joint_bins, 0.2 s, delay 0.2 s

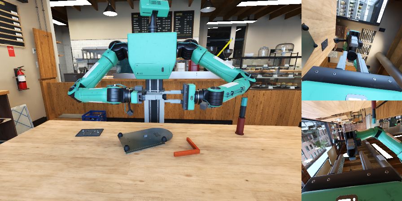R joints 38 32 -59 105 -53 34 -76, 504 64 291, 0 100 -1, -100 0 0, 46. L joints 36 52 -56 106 150 -45 -4, 504 95 288, 0 -100 0, 0 0 100, 27. Torso joints 727. Base. Camera 1146 82 431, -97 -9 -24, -9 100 -1

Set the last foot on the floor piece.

129 126 127 127 127 127 129 107 128 128 128 128 128 128 128 35 128 128 128 128
